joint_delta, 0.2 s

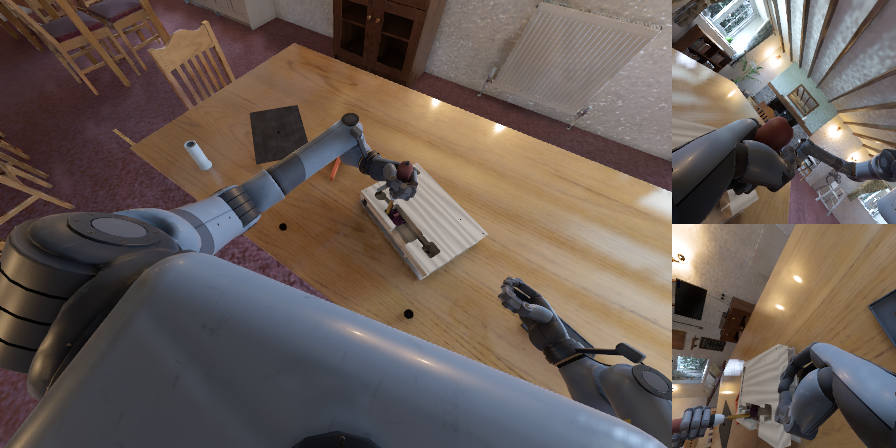R joints -49 53 11 124 132 -29 27, 359 -287 121, 36 93 1, 77 -29 -57, 0, tips 18 39 107, 24 50 109, 6 43 72, -13 41 64. L joints 32 24 -28 77 128 -89 5, 438 -23 214, -91 -42 2, -42 91 -3, 0, tips 38 -59 105, 24 -37 71, 6 -35 70, -12 -32 65. Torso joints 672. Base. Head 21 62. Camera 110 23 648, 44 17 -88, 36 -93 0

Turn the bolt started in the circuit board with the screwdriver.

R500501500500500501501500t500500500i500500500m500500499r500500500 L500499500496501499500500t498495497i500493485m501490488r500489487
